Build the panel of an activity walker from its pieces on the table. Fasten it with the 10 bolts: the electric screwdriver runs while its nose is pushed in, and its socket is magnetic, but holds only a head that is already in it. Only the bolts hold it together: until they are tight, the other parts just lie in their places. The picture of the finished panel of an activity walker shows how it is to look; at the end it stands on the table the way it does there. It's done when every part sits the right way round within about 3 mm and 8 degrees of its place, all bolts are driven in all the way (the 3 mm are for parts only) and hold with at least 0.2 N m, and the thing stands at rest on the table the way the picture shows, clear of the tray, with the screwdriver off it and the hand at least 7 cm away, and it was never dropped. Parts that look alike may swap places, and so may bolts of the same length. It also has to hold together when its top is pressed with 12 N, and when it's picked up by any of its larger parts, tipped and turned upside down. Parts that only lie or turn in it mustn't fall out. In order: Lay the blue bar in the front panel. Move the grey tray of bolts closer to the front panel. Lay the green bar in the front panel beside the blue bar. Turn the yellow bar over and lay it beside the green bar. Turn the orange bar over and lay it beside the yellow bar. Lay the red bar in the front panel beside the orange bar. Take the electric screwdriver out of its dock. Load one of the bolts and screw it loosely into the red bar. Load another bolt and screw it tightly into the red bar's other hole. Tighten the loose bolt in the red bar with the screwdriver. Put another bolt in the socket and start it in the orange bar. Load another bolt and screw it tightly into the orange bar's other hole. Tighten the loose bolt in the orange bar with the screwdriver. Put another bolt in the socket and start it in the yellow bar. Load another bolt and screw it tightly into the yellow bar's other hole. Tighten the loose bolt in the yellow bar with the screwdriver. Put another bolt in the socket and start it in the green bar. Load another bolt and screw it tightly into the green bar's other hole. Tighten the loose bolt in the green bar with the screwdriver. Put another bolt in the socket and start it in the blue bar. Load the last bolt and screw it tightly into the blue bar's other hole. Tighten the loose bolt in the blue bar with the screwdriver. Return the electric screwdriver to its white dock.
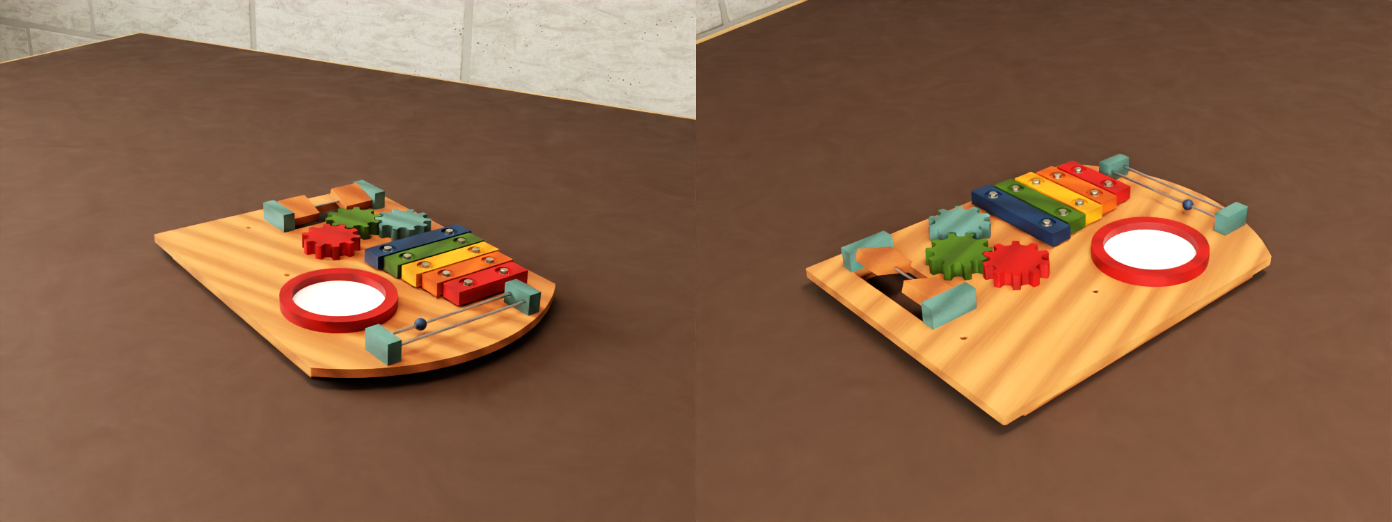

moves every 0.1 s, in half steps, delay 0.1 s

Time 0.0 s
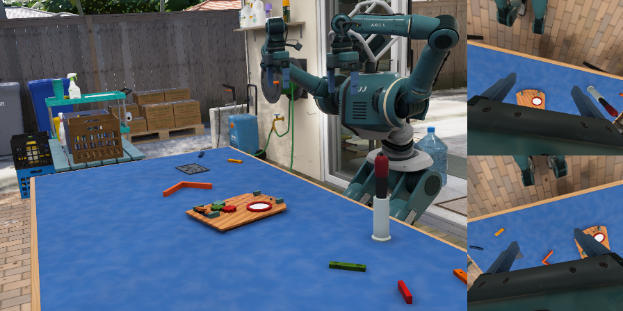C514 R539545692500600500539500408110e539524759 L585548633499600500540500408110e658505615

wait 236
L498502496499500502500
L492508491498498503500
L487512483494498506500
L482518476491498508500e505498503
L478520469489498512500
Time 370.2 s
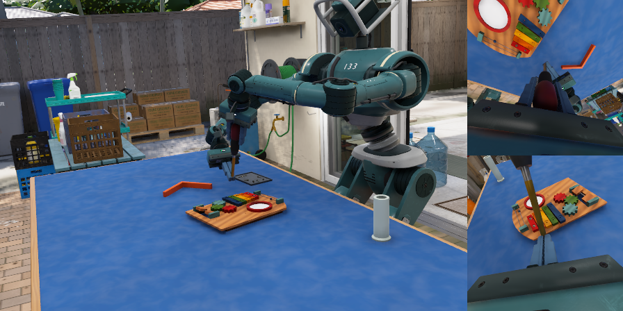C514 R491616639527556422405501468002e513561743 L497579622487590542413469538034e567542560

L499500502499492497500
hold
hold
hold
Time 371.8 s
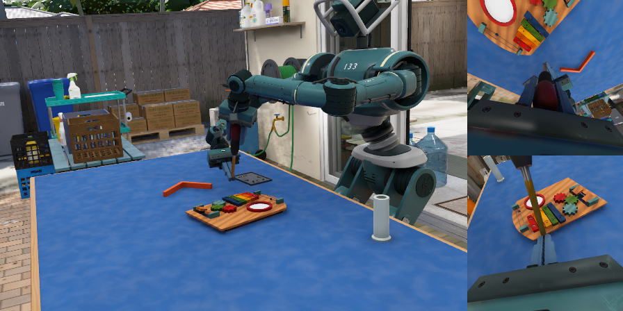C514 R491616639527556422405501468002e513561743 L497579622487590542412470536034e567542560

hold
hold
L500492496500502500500
L505476487497504501500
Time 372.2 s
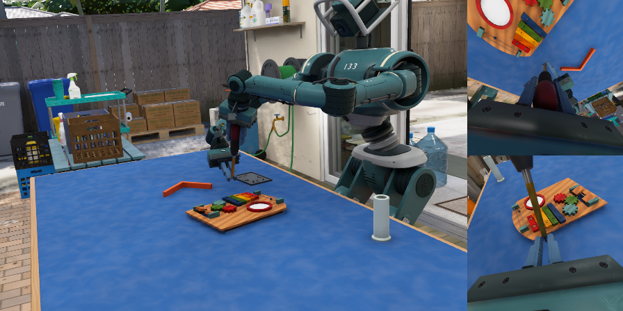C514 R491616638527556422405501468012e513561743 L497579622487590542413469539034e567542560

L512470479487510499500
L523482476469522498500
L531502478454532497500
L532514479448536494500
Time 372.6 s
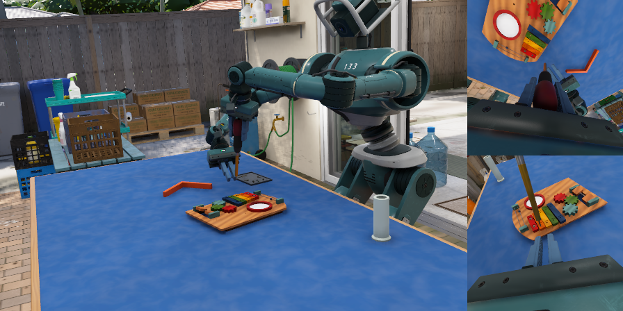C514 R491616638527556422405501468012e513561743 L501576618492595529419477553034e567537561

L529522482455534490500
L519530488470524492500
L511530493484512496500
L505518496
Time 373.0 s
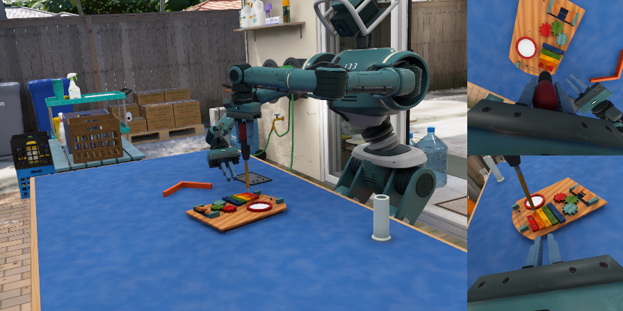C514 R491616639527556422405501468012e513561743 L505581614500600502431498572034e563532566

hold
hold
hold
hold
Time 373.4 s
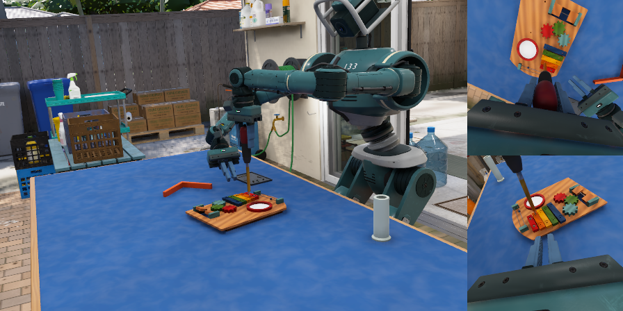C514 R491616639527556422405501468012e513561743 L506582614501600501431500573034e563533566

hold
hold
hold
hold
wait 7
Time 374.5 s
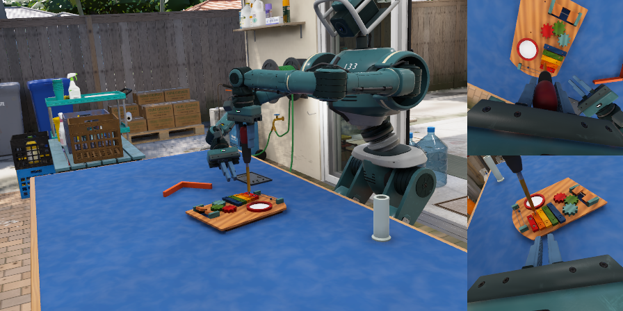C514 R491616639527556422405501468012e513561743 L506582614501600501431500573034e563533566

hold
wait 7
L502500501
L503502502
L504504500
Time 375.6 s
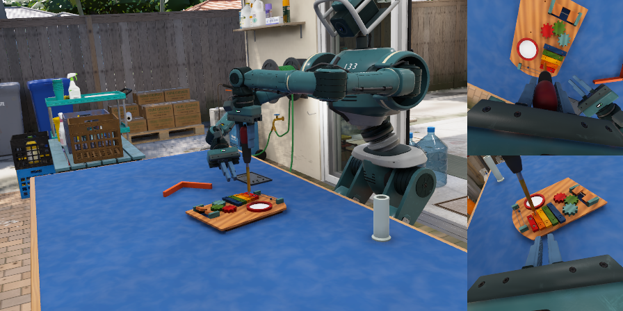C514 R491616639527556422405501468012e513561743 L506583614501600501431500573034e563533566

L503504499
hold
L500502500
L500502500
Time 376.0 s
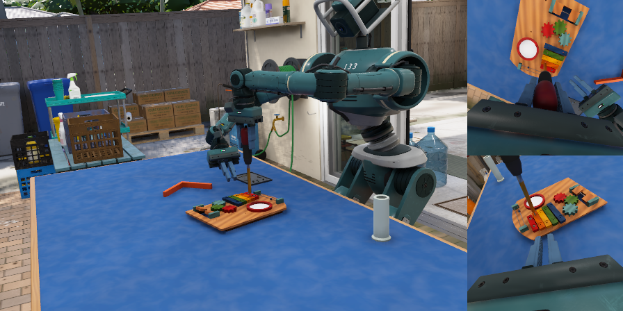C514 R491616639527556422405501468012e513561743 L506584614501600501431500573034e563533566

L500504500
L500504500
hold
R500500500
hold
hold
L500502500
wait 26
L498502499
L497502498
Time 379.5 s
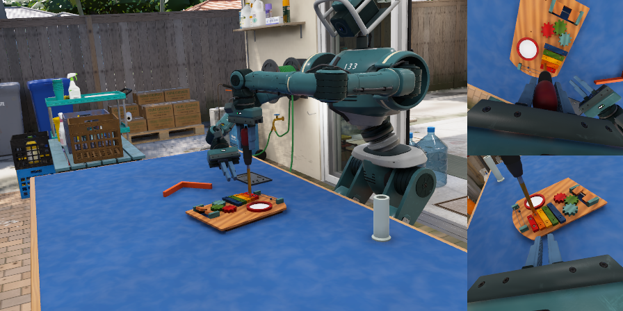C514 R492616639527556422405501468012e513561743 L506584614501600501431500573034e563534566

L495502497
hold
L498500499
hold
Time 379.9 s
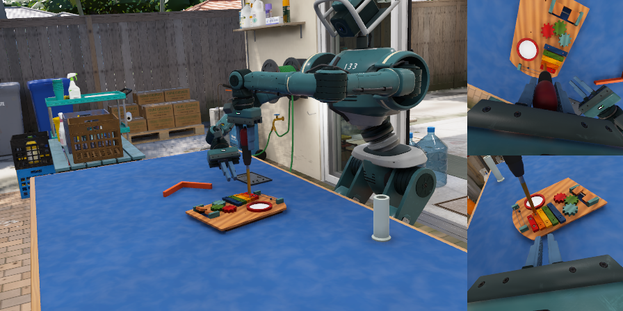C514 R491616639527556422405501468012e513561743 L506584614501600501431500573034e563534566

L501498503
L502500504
L502502504
L502502501
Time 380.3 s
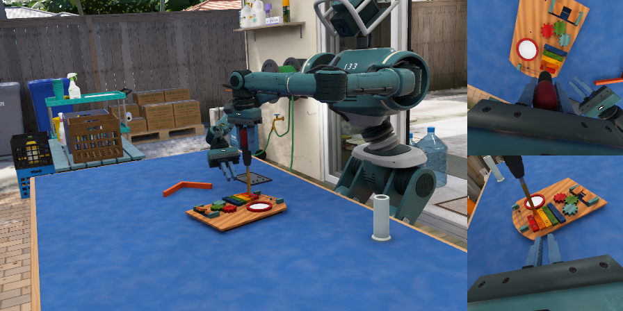C514 R491616639527556422405501468012e513561743 L506585614501600501431500573034e563534566

L501504498
L501504498
L501502498
L501502498
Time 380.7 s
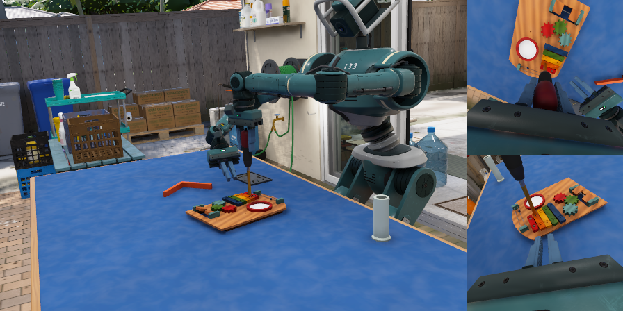C514 R491616639527556422405501468012e513561743 L506586614501600501431500573034e563534566

L500502500
L500504500
hold
hold
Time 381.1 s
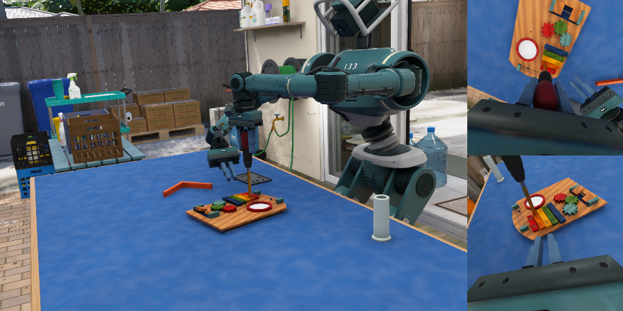C514 R491616639527556422405501468012e513561743 L506586614501600501431500573034e563535566

hold
hold
Le499516502
Re499498502
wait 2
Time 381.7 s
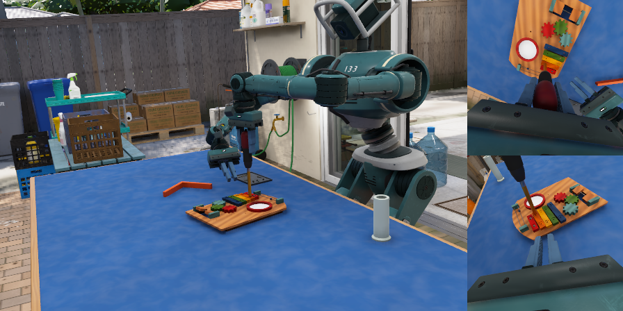C514 R492616639527556422405501468012e513562743 L506586614501600501431500573034e563536566

hold
hold
hold
hold
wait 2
